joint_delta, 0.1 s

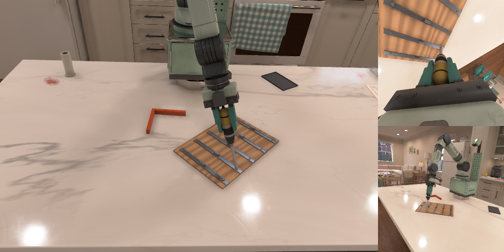R joints 13 45 21 111 11 7 2, 523 59 143, 32 28 -91, 16 93 34, 31. Camera 1155 -93 649, -78 5 -62, 3 100 4

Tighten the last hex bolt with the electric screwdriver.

R445484442458501568526469
